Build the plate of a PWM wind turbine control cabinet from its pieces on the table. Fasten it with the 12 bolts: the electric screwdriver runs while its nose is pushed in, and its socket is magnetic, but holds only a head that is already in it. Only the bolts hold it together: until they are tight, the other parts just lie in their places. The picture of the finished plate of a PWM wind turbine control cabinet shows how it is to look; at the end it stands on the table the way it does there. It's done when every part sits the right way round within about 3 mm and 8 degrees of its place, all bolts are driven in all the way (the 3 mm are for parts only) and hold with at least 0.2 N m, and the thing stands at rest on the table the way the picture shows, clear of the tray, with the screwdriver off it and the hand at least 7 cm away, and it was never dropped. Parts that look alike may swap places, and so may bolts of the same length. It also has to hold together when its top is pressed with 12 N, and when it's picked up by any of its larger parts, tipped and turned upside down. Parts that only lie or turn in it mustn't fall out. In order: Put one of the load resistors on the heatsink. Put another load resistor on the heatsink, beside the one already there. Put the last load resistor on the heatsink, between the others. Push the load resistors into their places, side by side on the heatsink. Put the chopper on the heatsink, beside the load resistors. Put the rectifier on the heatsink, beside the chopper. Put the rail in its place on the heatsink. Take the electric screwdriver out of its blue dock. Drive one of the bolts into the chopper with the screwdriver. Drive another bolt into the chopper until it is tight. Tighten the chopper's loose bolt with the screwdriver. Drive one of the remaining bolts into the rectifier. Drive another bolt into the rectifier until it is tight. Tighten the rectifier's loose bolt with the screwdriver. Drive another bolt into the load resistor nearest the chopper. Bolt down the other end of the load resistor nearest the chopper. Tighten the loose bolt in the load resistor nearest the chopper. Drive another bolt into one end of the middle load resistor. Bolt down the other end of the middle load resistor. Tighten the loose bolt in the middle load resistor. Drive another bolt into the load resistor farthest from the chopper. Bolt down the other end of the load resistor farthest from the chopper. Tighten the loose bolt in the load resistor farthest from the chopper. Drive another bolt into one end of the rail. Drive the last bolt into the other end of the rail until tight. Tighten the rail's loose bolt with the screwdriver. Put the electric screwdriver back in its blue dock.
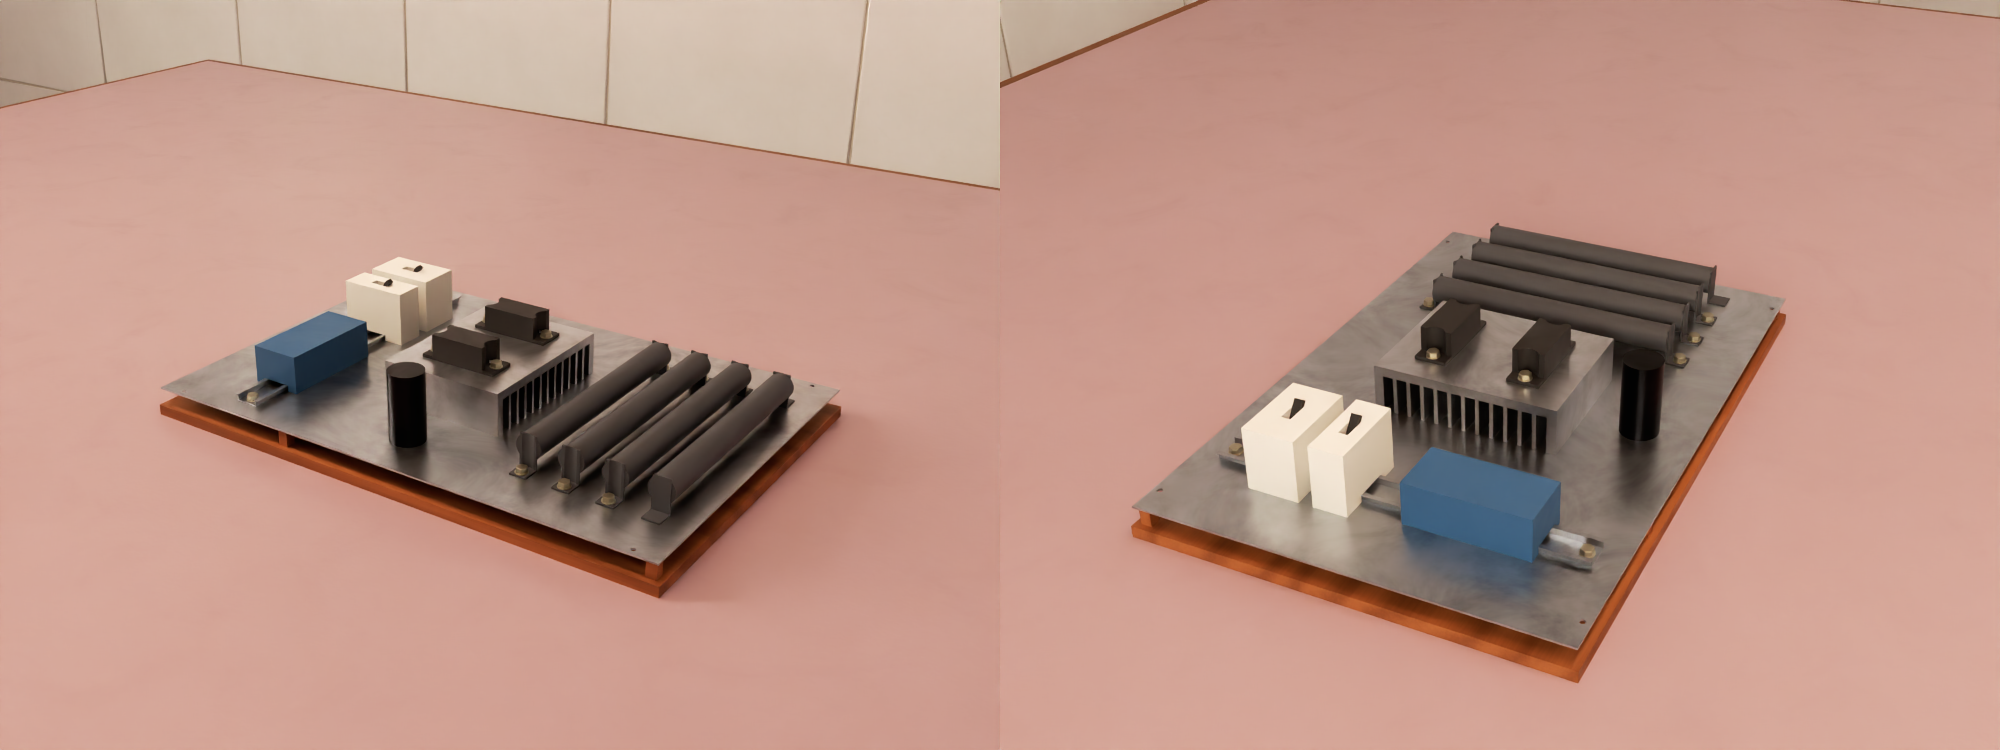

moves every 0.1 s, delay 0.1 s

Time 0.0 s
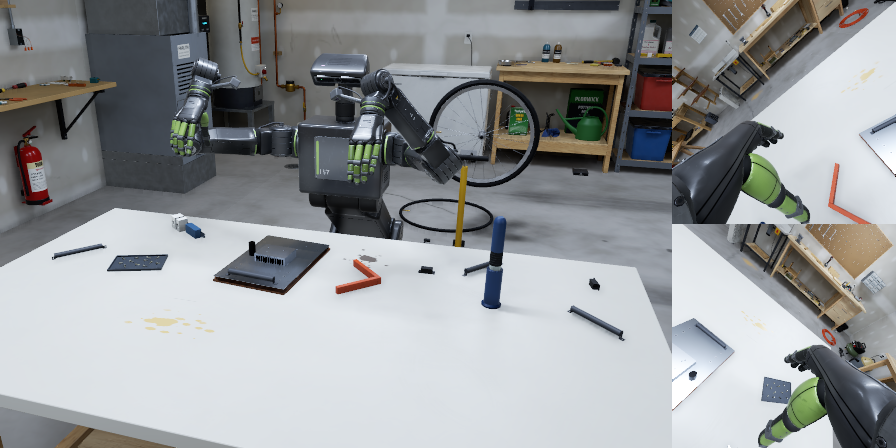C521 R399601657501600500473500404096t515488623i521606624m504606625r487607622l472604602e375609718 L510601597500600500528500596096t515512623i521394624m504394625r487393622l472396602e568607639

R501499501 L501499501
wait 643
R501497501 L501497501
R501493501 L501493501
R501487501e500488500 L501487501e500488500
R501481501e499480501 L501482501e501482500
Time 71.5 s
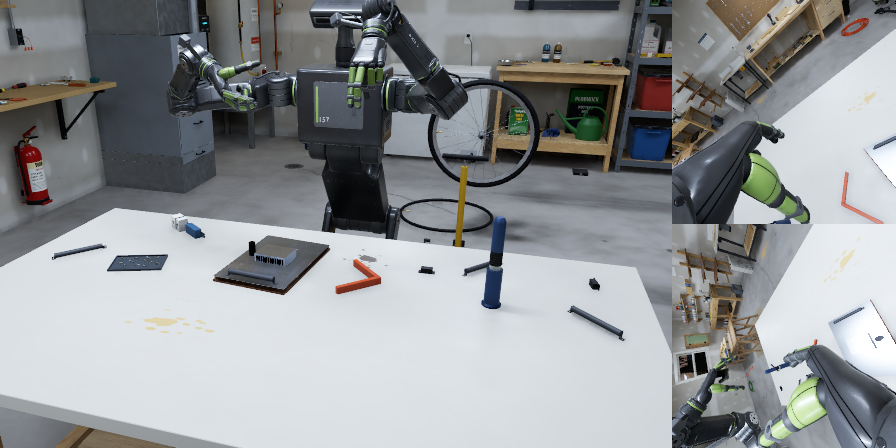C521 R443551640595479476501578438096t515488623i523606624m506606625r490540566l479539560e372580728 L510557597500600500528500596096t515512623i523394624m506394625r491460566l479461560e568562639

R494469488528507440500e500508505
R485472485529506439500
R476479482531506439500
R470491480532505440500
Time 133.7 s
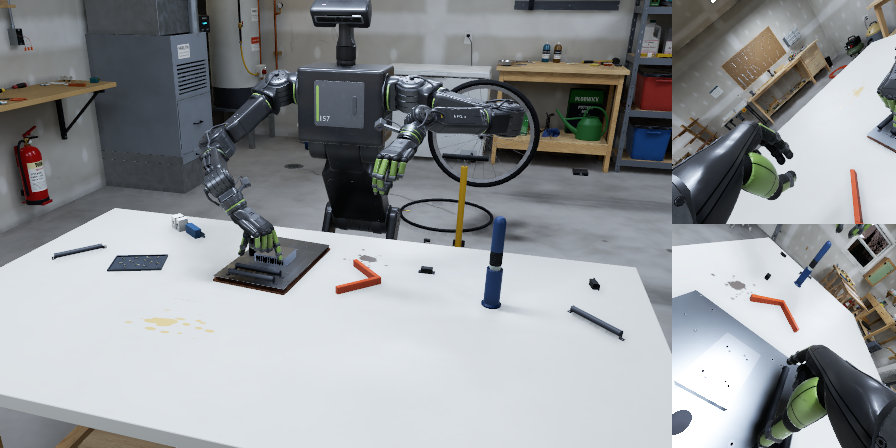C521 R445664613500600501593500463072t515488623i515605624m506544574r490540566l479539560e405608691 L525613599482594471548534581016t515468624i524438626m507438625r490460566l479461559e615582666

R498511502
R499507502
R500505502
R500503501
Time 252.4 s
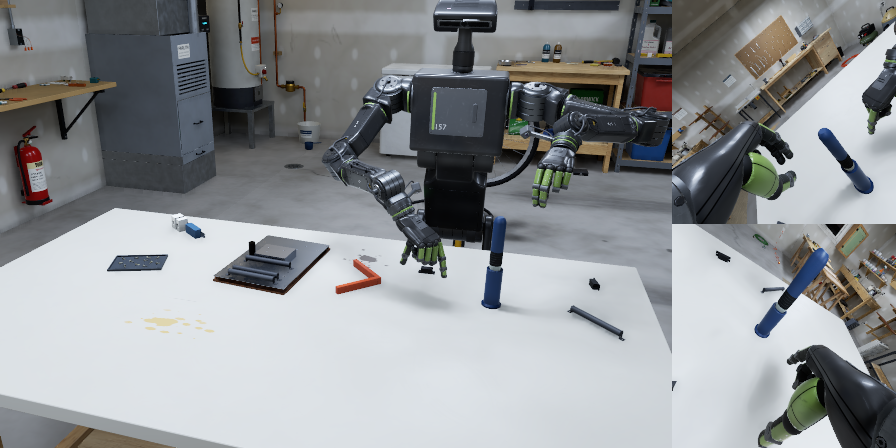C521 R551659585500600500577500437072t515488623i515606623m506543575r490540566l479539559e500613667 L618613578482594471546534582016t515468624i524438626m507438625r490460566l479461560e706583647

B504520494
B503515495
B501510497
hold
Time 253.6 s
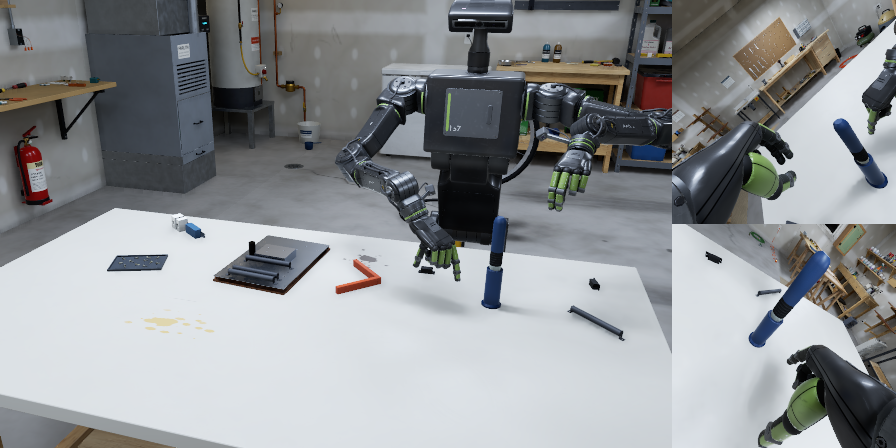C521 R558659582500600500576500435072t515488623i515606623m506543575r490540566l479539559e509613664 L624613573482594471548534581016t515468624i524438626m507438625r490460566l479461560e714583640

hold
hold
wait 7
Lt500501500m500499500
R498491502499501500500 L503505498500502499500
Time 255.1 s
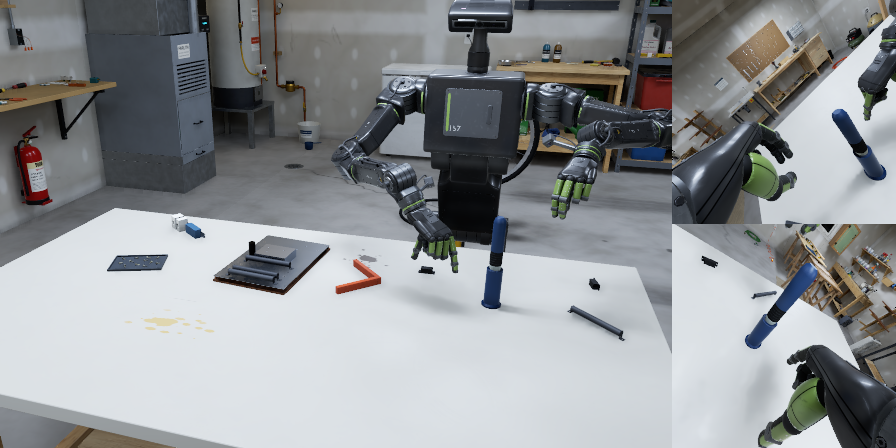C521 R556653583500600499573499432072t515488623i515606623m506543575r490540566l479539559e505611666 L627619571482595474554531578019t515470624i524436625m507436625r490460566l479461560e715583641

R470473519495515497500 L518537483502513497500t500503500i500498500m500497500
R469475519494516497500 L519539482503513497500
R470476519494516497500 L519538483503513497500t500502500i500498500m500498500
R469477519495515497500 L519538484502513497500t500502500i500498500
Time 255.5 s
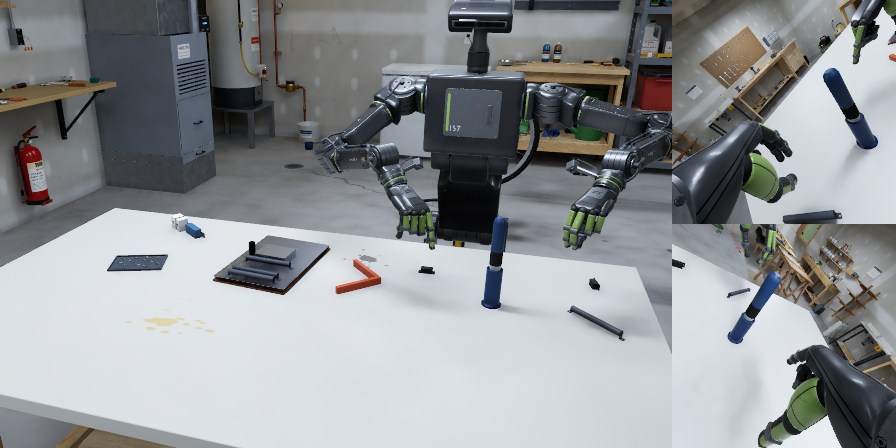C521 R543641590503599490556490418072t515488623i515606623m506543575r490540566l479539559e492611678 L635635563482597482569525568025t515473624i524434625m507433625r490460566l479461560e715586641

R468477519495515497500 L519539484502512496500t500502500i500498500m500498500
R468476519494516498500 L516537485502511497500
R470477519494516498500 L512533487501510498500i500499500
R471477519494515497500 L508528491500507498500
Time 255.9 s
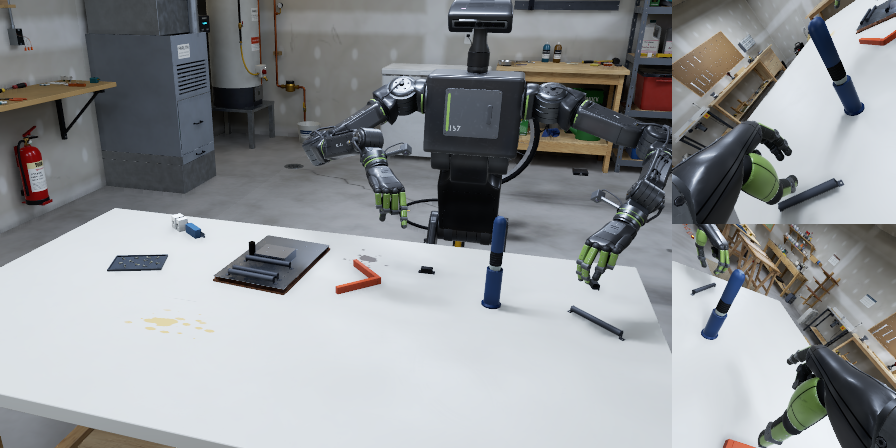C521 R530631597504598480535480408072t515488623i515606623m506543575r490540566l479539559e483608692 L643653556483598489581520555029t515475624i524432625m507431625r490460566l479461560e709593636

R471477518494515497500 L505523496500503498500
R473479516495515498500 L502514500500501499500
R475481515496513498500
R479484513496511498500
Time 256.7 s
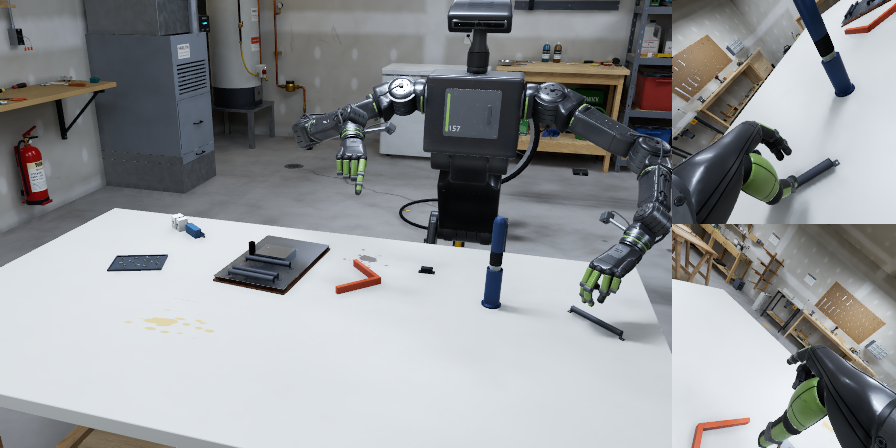C521 R510616608500594466499466406072t515488623i515606623m506543575r490540566l479539559e474601711 L646663554485598491585518550029t515475624i524431625m507431625r490460566l479461560e703599634

hold
hold
L500499501
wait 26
L501501501
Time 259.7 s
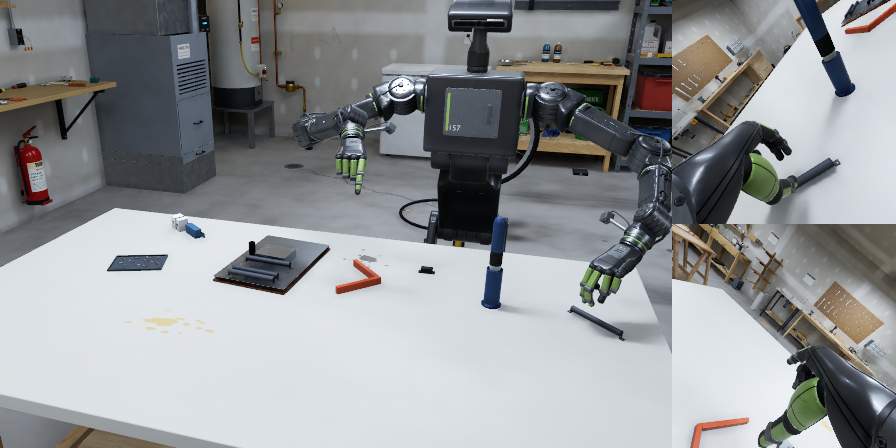C521 R510616608500594466498466406072t515488623i515606623m506543575r490540566l479539559e474601711 L646663553485598491585518550029t515475624i524431625m507431625r490460566l479461560e703599634

L504510500
L506518498
L505520497
L504517498
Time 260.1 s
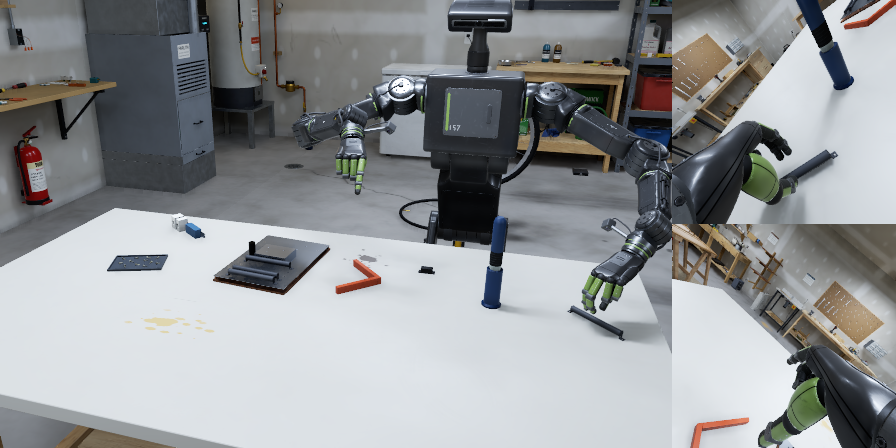C521 R510616608500594466498466406072t515488623i515606623m506543575r490540566l479539559e474601711 L648669552485598491585518550029t515475624i524431625m507431625r490460566l479461560e702601633

L502512499
L500508500
L498506501
L499505501
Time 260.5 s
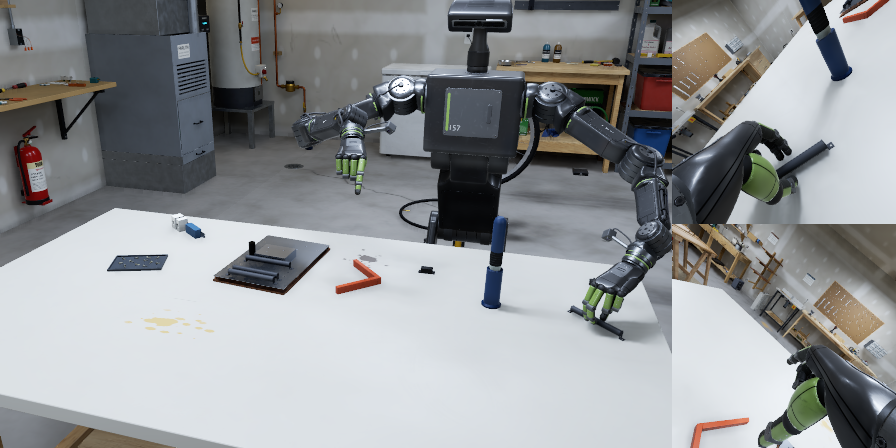C521 R510616608500594466498466406072t515488623i515606623m506543575r490540566l479539559e474601711 L648674552485598491585518550029t515475624i524431625m507431625r490460566l479461560e699605633

L500502500
hold
L500501501
Lt500496500i500505500m500505500
hold
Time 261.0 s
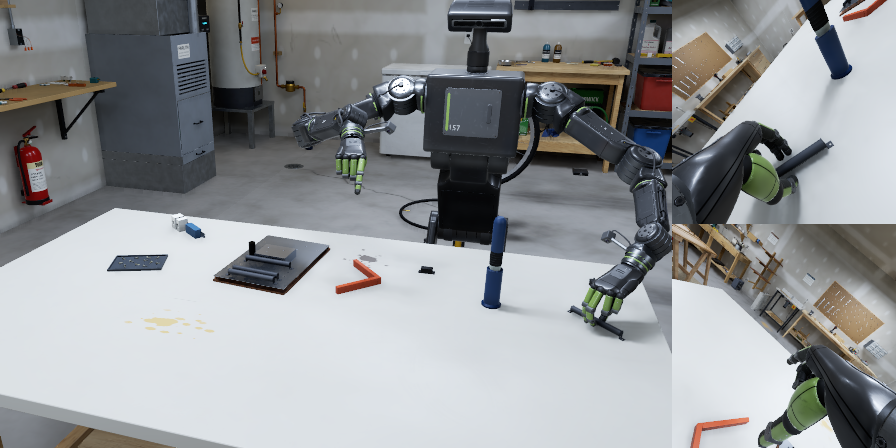C521 R510616608500594466498466406072t515488623i515606623m506543575r490540566l479539559e474601710 L648675552485598491585518550029t515475624i524431625m507431625r490460566l479461560e698606633

R500499501 Li500505500m500506500
Lt500496500i500505500m500506500
Li500505500m500506500
Lt500496500i500505500m500506500
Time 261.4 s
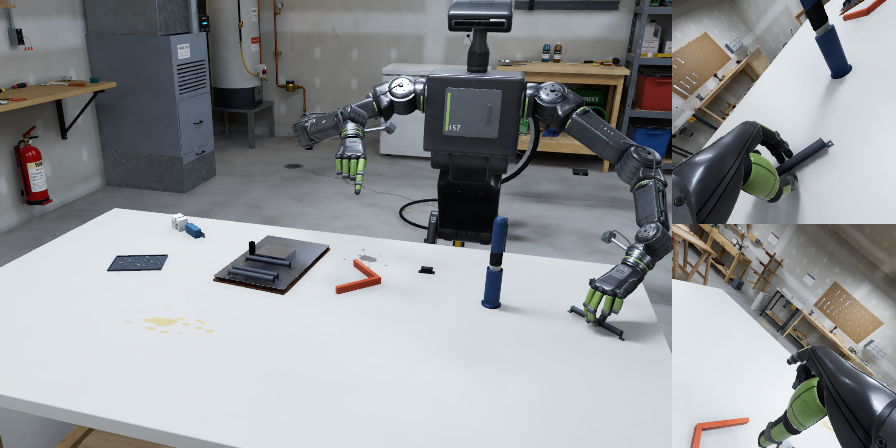C521 R510616608500594466498466406072t515488623i515606623m506543575r490540566l479539559e474601711 L648675552485598491585518550019t515472624i524437625m507438626r490460566l479461560e698606633

Lt500496500i500505500m500500499
Lt500496500i499500500
Lt499500500i500501499m499501499
Lt500495498i499505498m499506499l500500499
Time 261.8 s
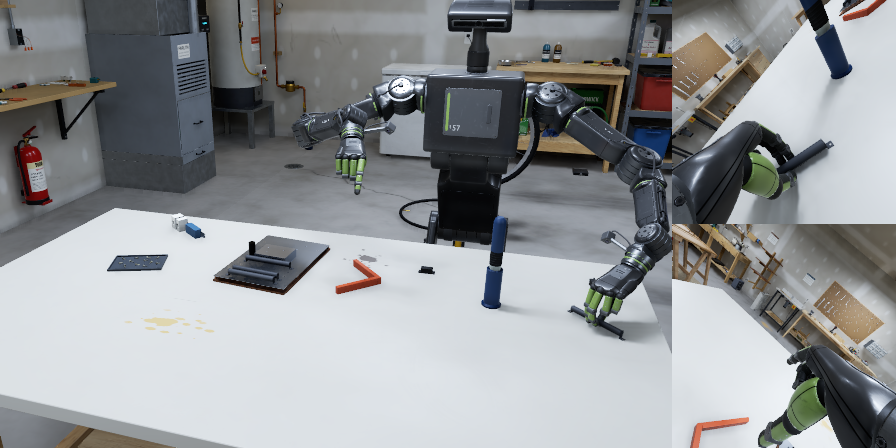C521 R510616608500594466498466406072t515488623i515606623m506543575r490540566l479539559e474601711 L648675552485598491585518550013t515468624i524441626m507440625r490460566l479461560e698606633

Lt501489496i499509497m499509497r500500497l501500497
Lt502484495i498510497m500509497
Lr500500497l501500497
Lr500500497l500500498
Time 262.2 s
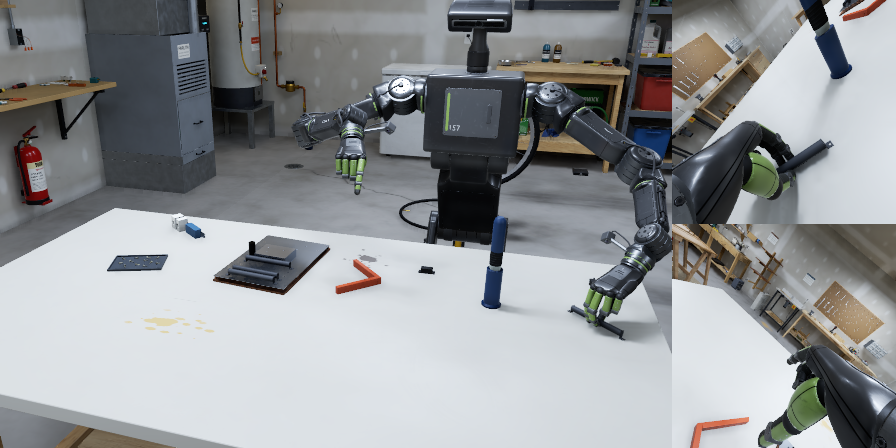C521 R510616608500594466498466406072t515488623i515606623m506543575r490540566l479539559e474601711 L648676552485598491585518550010t515467624i524443625m506442625r490460563l479461557e698606633

Lm499508496l500500498
Lr500500497l500500498
Ll500499498
Lr500499497l500499498
Ll500499498
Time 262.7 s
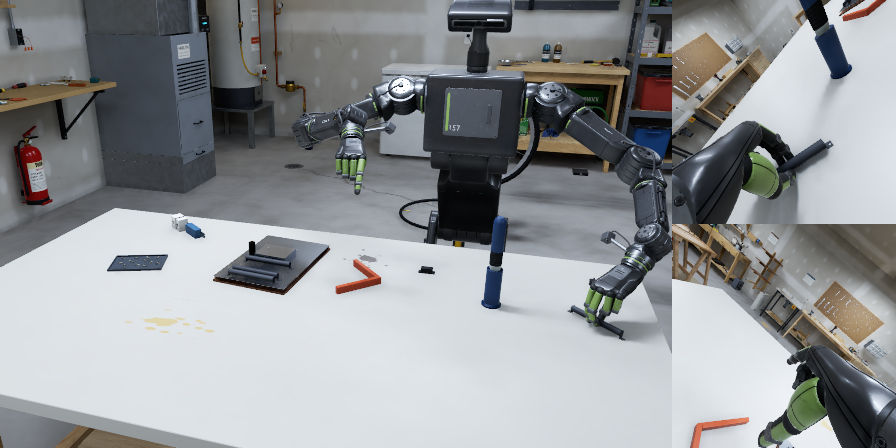C521 R510616608500594466498466406072t515488623i515606623m506543575r490540566l479539559e474601711 L648676552485598491585518550009t515467624i524442625m506442625r490460559l479460553e698606633

Lr500499498
Lr500499499l500499499
Lt501485495
Lr499499499l500499499
Lr499499499
Lr500499499
Lr500499499
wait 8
Lm500509496
hold
hold
hold
hold
hold
hold
L500496501
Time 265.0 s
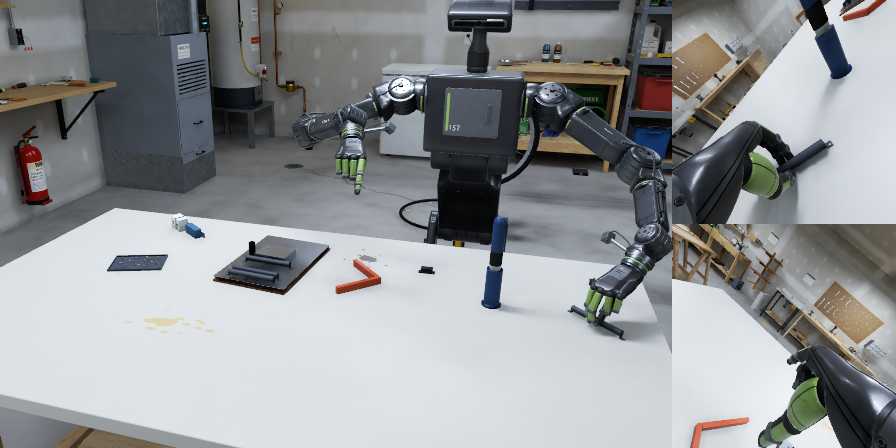C521 R510616608500594466498466406072t515488623i515606623m506543575r490540566l479539559e474601711 L648676552485598491585518550009t515467624i524442625m507442625r490457556l478458551e698606633

L500492501
L499484500i499508497
L500477500
L500469500
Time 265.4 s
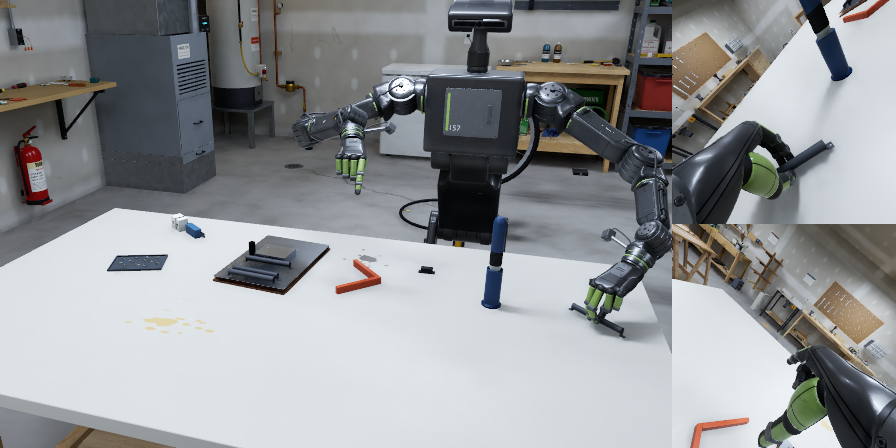C521 R510616608500594466498466406072t515488623i515606623m506543575r490540566l479539559e474601711 L648673552485598491585518550009t515467624i524443625m507443625r490457556l478458551e699605633

L500462501e511480499
L500455501t502485495
L500450501
L499447501
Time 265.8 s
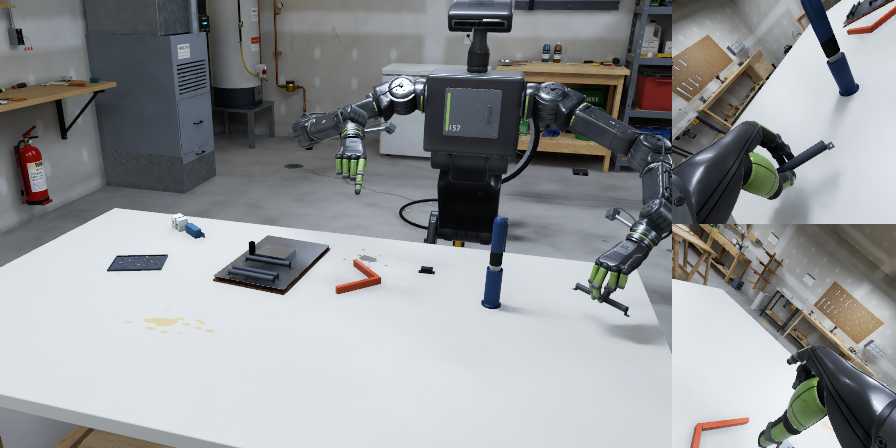C521 R510616608500594466498466406072t515488623i515606623m506543575r490540566l479539559e474601711 L648658552485598491585518550009t515467624i524443625m507443625r490457556l478458551e704597634

L500445501
L500445501e506478499
L500446501
L500447502i498507498
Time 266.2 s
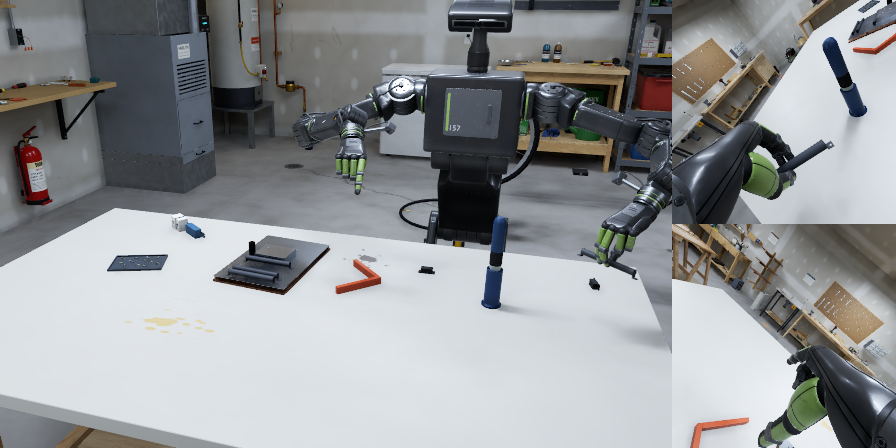C521 R510616608500594466498466406072t515488623i515606623m506543575r490540566l479539559e474601711 L648635552485598491585518550009t515467624i524443625m507443625r490457556l478458551e708588634

L499451502
L499459502
L499466502
L499477502
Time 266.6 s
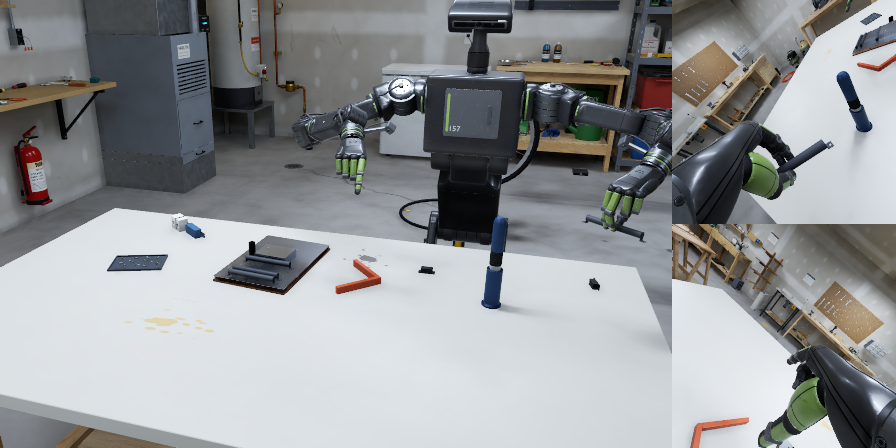C521 R510616608500594466498466406072t515488623i515606623m506543575r490540566l479539559e474601710 L648615552485598491585518550009t515467624i524443626m507443625r490457556l478458551e709581634

hold
hold
L500499501
hold
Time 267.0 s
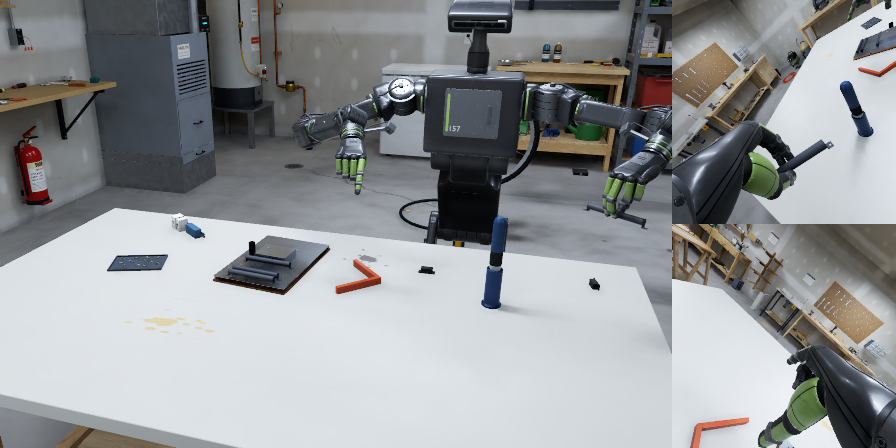C521 R510616608500594466498466406072t515488623i515606623m506543575r490540566l479539559e474601710 L648610552485598491585518550009t515467624i524443626m507443625r490457556l478458551e708580633

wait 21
Lt501485495 B500499497
B502495489
B504489477
B505483464
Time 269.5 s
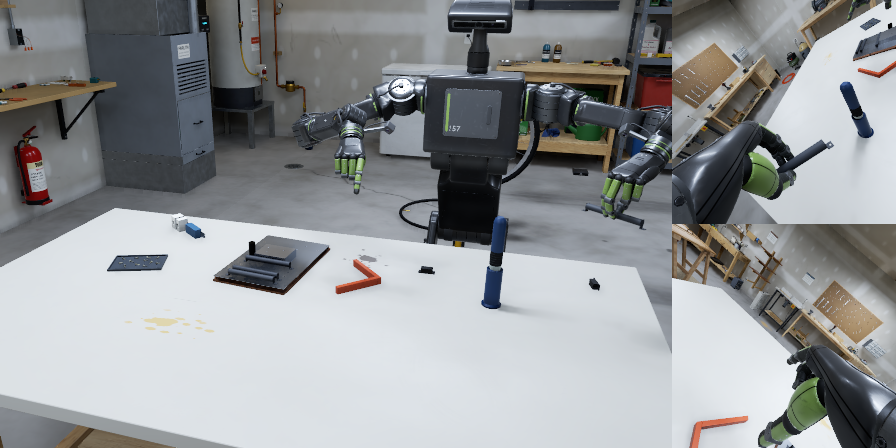C521 R508616609499594466497466406072t515488623i515606623m506543575r490540566l479539559e473601712 L646610552484598491585518549009t515467624i524443626m507443625r490457556l478458551e706580632

B506479453
B508474444
B509470436
B509468430
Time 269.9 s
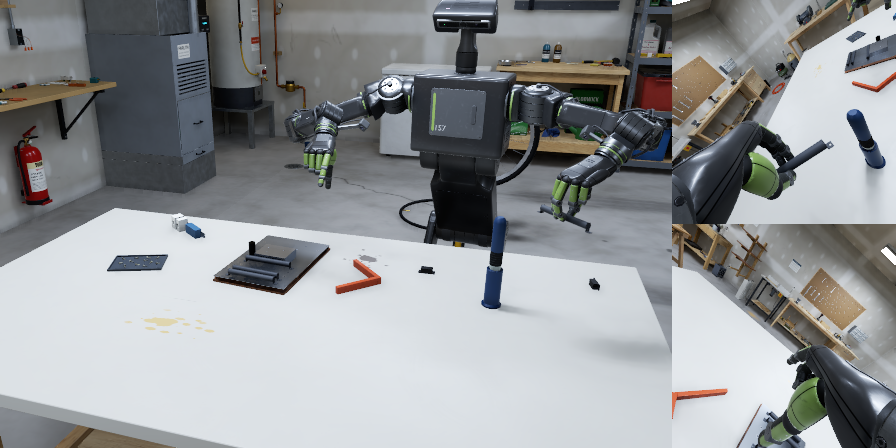C521 R485616623495594466484466407072t515488623i515606623m506543575r490540566l479539559e465601730 L613610547483598493591518537009t515467624i524443626m507443625r490457556l478458551e685580619

B509466425
B510465423
B510464423
B509466426
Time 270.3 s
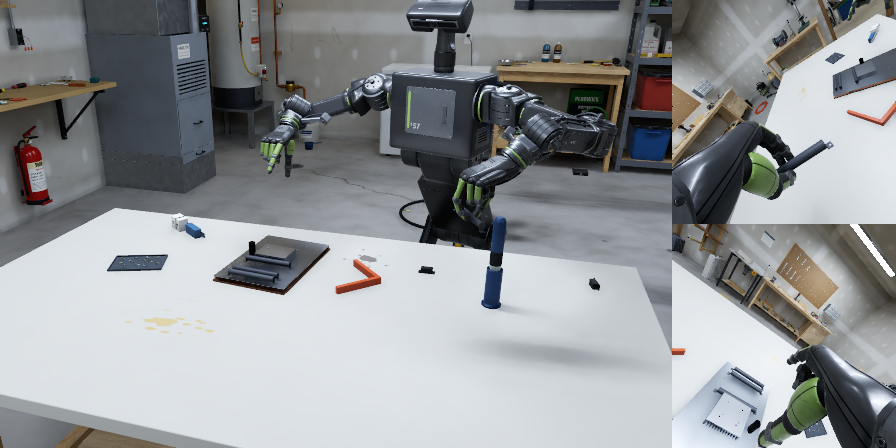C521 R453616652488594468464466413072t515488623i515606623m506543575r490540566l479539559e456601761 L561610550482598497597518516009t515467624i524443626m507443625r490457556l478458551e647580604

B509467430
B509470436
B508474444
B506479453
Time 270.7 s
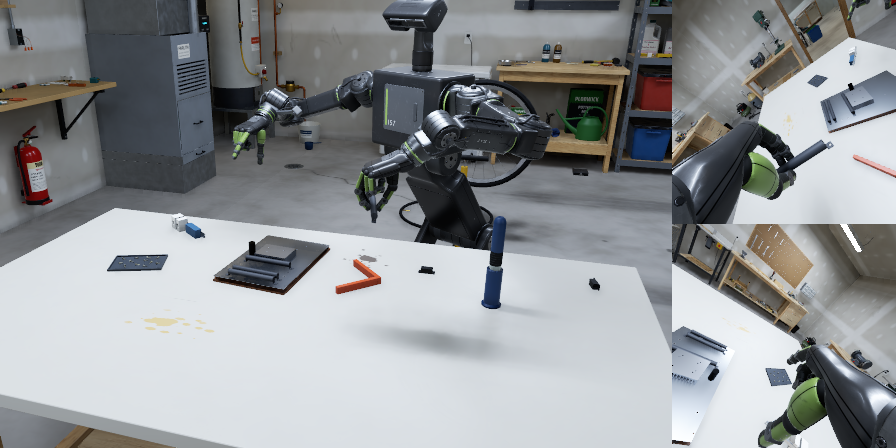C521 R427616687481594471447466423072t515488623i515606623m506543575r490540566l479539559e454601792 L512610564482598501598518495009t515467624i524443626m507443625r490457556l478458551e607580598

B505484464
B503489476
B502495488
hold
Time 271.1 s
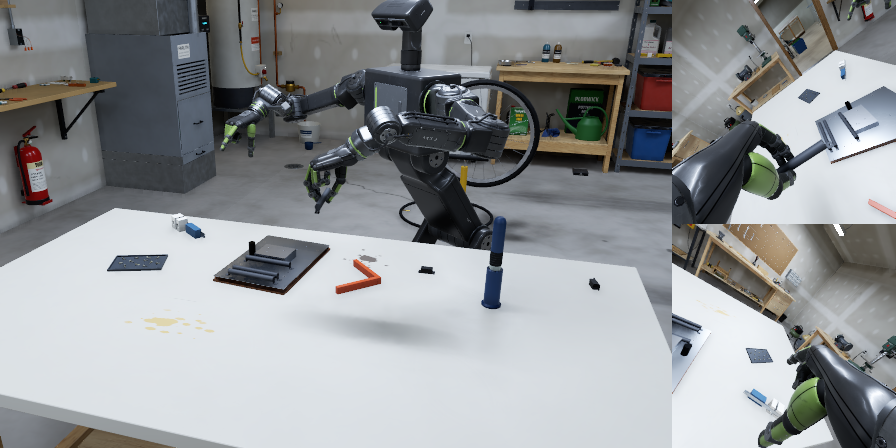C521 R417616708478594474438466429072t515488623i515606623m506543575r490540566l479539559e457601809 L487610576483598503597517483009t515467624i524443626m507443625r490457556l478458551e586580599

hold
hold
hold
hold
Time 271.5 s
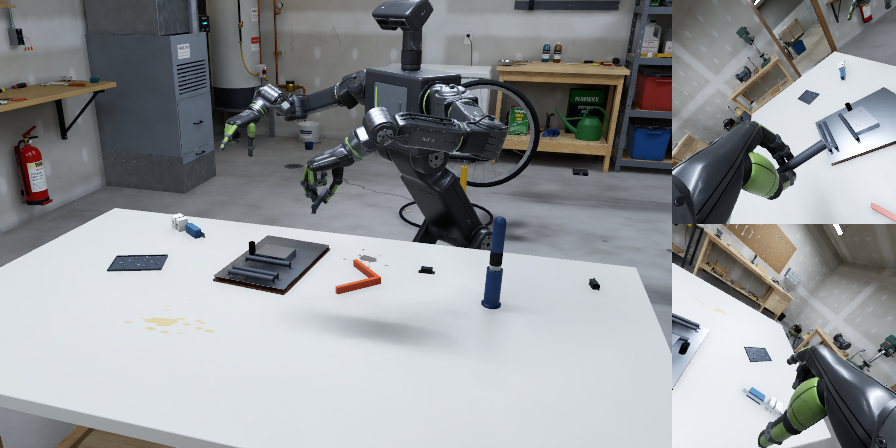C521 R418616708478594474438466430072t515488623i515606623m506543575r490540566l479539559e457601809 L487610576482598503597518483009t515467624i524443626m507443625r490457556l478458551e585580599

hold
Li499506498
hold
hold
hold
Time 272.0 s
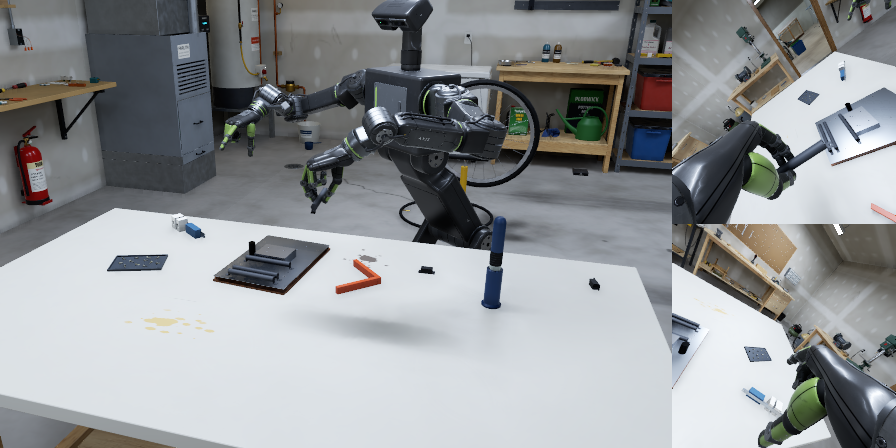C521 R417616708478594474438466430072t515488623i515606623m506543575r490540566l479539559e457601809 L486610576482598503597518483009t515467624i524443626m507443625r490457556l478458551e585580599

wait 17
Lt500485495m498509495
hold
Lm499509496
Lt501485495m500508496
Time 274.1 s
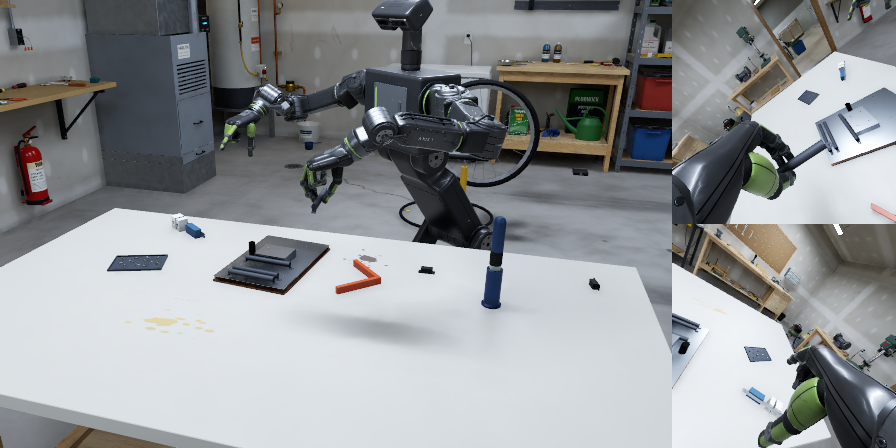C521 R417616708478594474438466430072t515488623i515606623m506543575r490540566l479539559e457601809 L486610576482598503597518483009t515467624i524443626m505443624r490457556l478458551e585580599

hold
hold
hold
L500499502500499500500
L495504506500495500500
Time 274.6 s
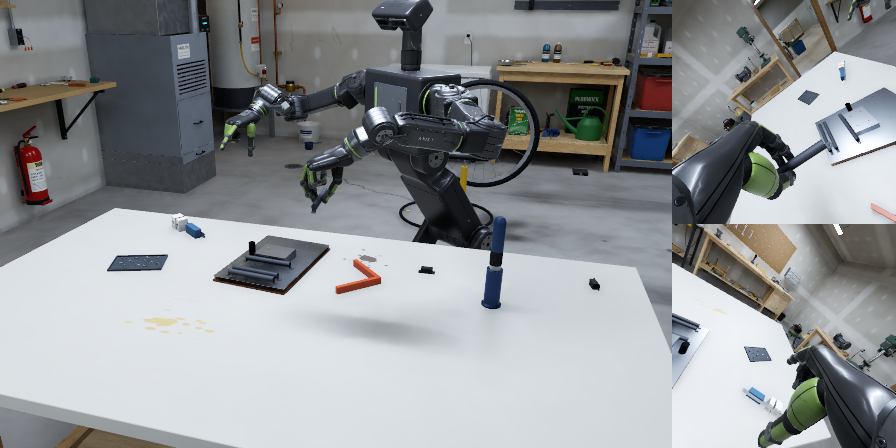C521 R417616708478594474438466430072t515488623i515606623m506543575r490540566l479539559e457601809 L486610576482598503597518483009t515467624i524443626m506443625r490457556l478458551e585580599

L490509510500491500500
L486514515501487499500
L484516517501484499500
L482518519500483499500
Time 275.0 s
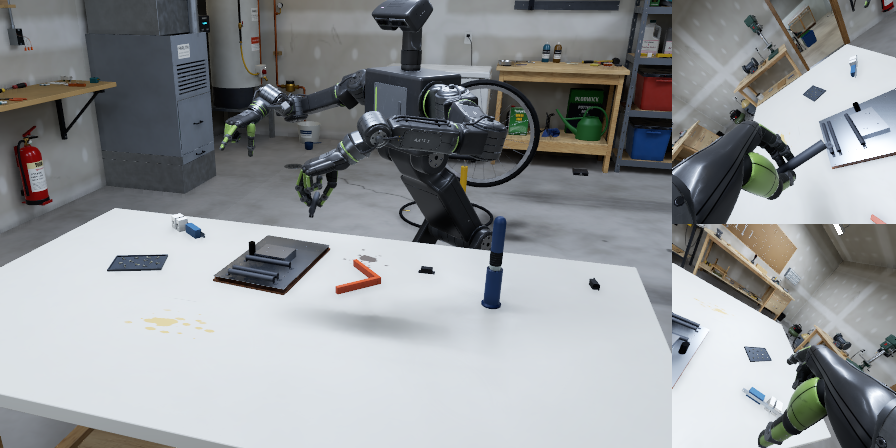C521 R417616708478594474438466430072t515488623i515606623m506543575r490540566l479539559e457601809 L482614580483599502598517495009t515467624i524443626m506443625r490457556l478458551e585580599

L482518520500482499500
L482518520501481500500
L482518519501481500500
L482518519501482499500
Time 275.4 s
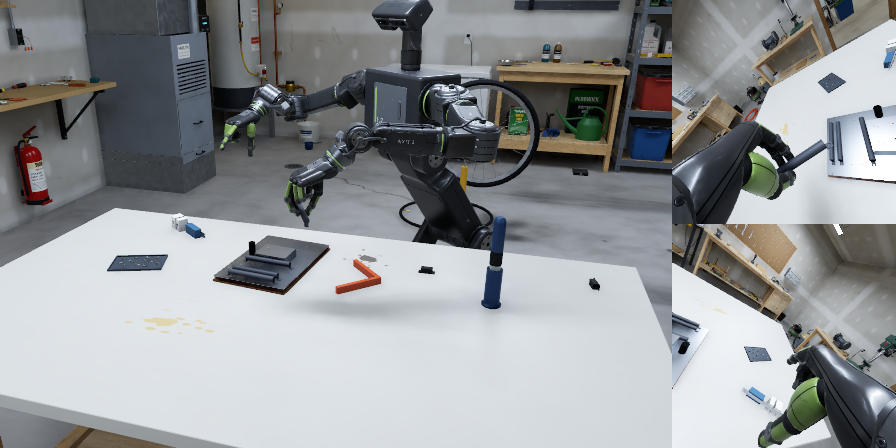C521 R417616708478594474438466430072t515488623i515606623m506543575r490540566l479539559e457601809 L474623587485599498596515522009t515467624i524443626m506443625r490457556l478458551e581582599

L482518519501482499500i499507497
L482517519500481500500t500485495
L482517519500481500500
L482518518501481499500i499506498e467510508
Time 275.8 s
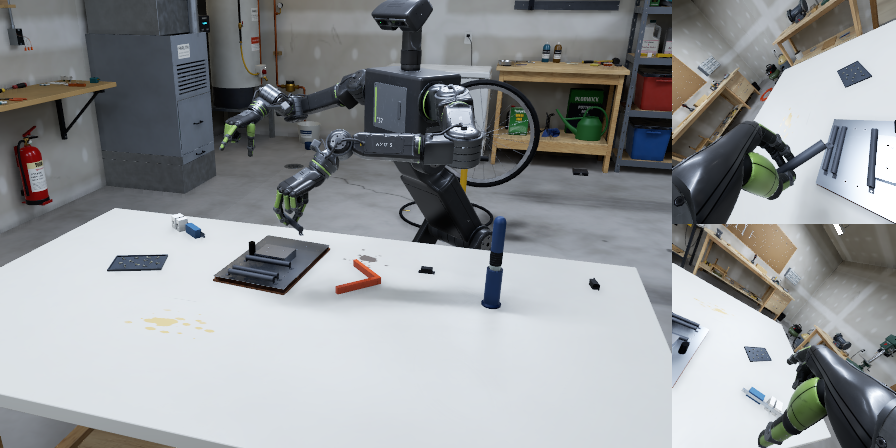C521 R417616708478594474438466430072t515488623i515606623m506543575r490540566l479539559e457601809 L466632595487599496587514547009t515467624i524443625m506443625r490457556l478458551e571586600

L483519518501482499500t501485495
L483519519500482499500
L484521519500481499500
L484520519501481499500
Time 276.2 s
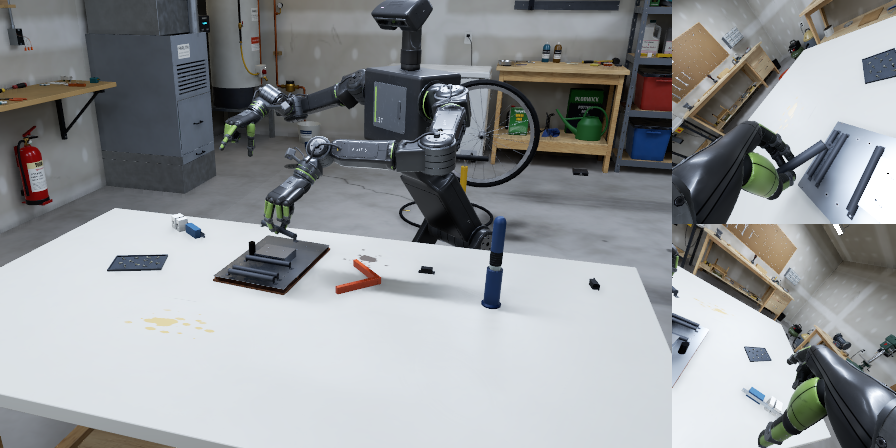C521 R417616708478594474438466430072t515488623i515606623m506543575r490540566l479539559e457601809 L458641603490599494571511569009t515467624i524443625m506443625r490457556l478458551e556592604

L484521519501482499500
L484522518500483499500
L485523517500484499500e467511525
L489521513500488500500
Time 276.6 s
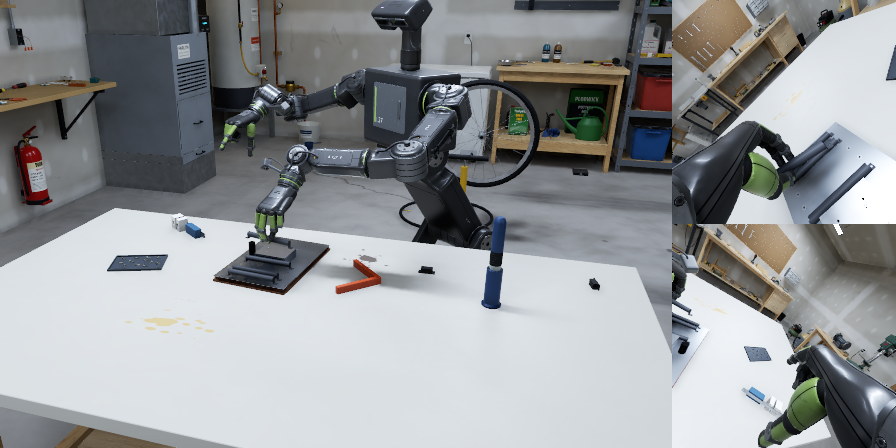C521 R417616708478594474438466430072t515488623i515606623m506543575r490540566l479539559e457601809 L451651610494600493550510586009t515467624i524443625m506443625r490457556l478458551e541598613

L492518508500492500500
L496516504500496500500
L499513501500498500500
L501507500
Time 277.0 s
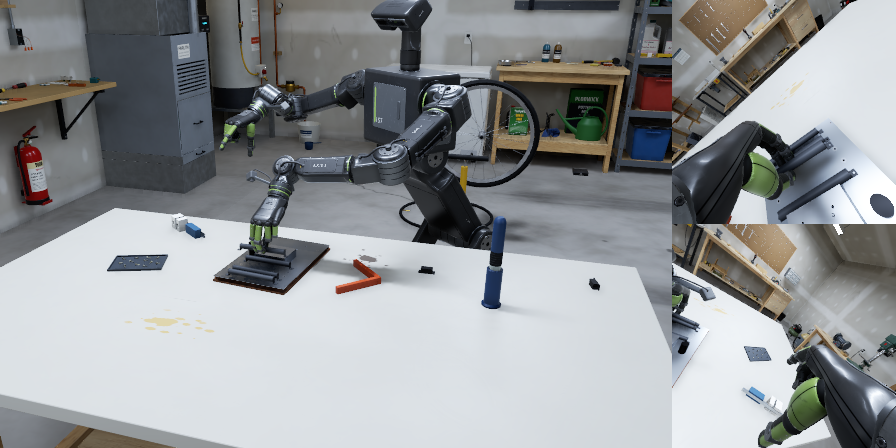C521 R417616708478594474438466430072t515488623i515606623m506543575r490540566l479539559e457601809 L446660615495600492538509592009t515467624i524443625m506443625r490457556l478458551e533603621

L501501500
hold
hold
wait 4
Li498507498
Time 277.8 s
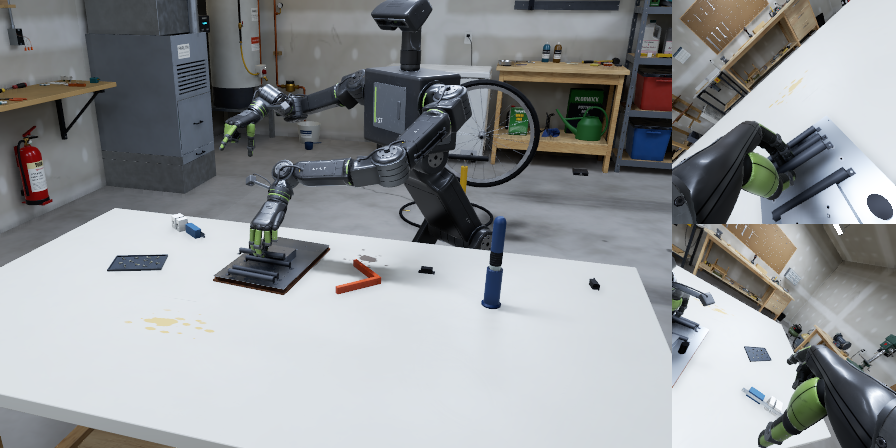C521 R417616708478594474438466430072t515488623i515606623m506543575r490540566l479539559e457601809 L446662615496600492537509592009t515467624i524443625m506443625r490457556l478458551e532604622

hold
hold
Li499507497m500508497
hold
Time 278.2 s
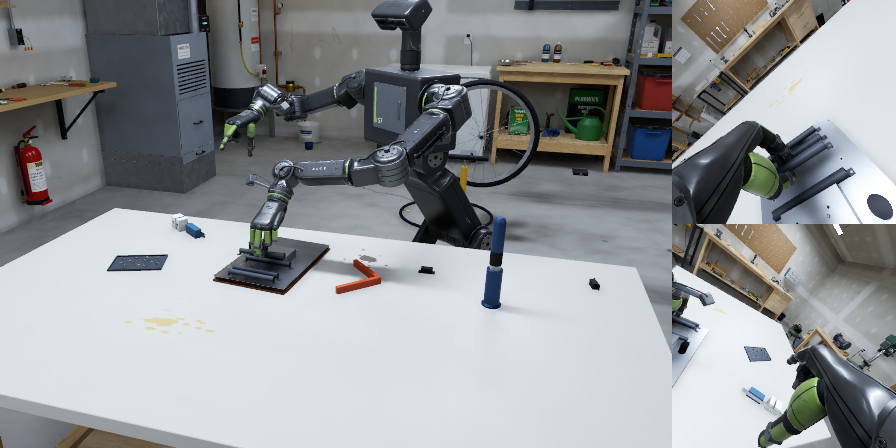C521 R417616708478594474438466430072t515488623i515606623m506543575r490540566l479539559e457601809 L446662615496600492537509592009t515467624i523443626m506443625r490457556l478458551e532604622

hold
hold
Lm499508496
hold
